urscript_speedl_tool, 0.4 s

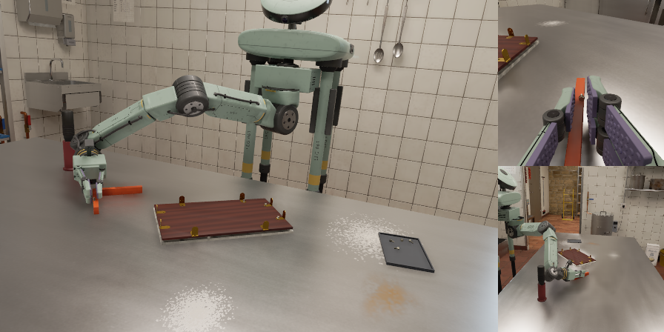R -375 369 890, 43 27 -86, -90 0 -44, 13. Base. Camera 403, 2 29 96, 100 -8 0

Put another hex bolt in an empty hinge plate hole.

speedl(in_tool([-0.001, 0.000, -0.001, 0.00, 0.07, 0.00]), a=5)
rq_move(228)
set_base([0.000, 0.000, 0.000])
